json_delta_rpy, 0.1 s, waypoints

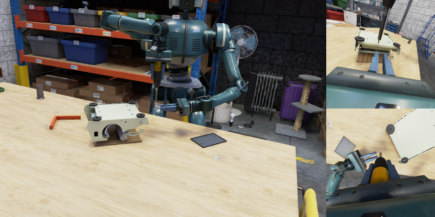R 480 -141 288, 0 0 -100, 0 -100 0, 35. L 463 -106 133, 9 -99 -10, -100 -9 2, 12. Base. Camera 1680 -133 579, -94 2 -35, 0 100 6

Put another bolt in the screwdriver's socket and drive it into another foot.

{"right": {"position": {"x": 48.9, "y": -38.1, "z": -6.1}, "rotation": {"roll": -0.1, "pitch": 0.1, "yaw": 0.2}, "grip": 0.00}, "left": {"position": {"x": 6.5, "y": 32.7, "z": -7.3}, "rotation": {"roll": 12.5, "pitch": 12.5, "yaw": 4.3}}}
